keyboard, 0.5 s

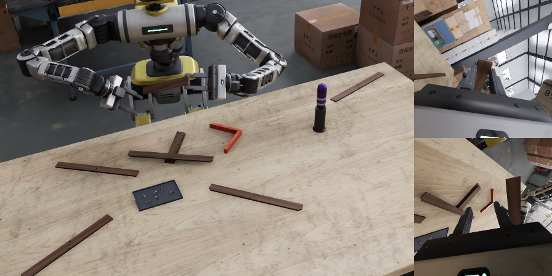R -317 962 1543, 67 69 26, 32 -59 74, 48. L -116 830 1453, -94 -24 -22, 5 -78 62, 28. Base. Camera 1139, -4 59 81, 100 7 0

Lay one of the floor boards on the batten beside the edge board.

R> a6 r2 w52 i10 q5 l14 x1 L> a1 f29 j1 x13
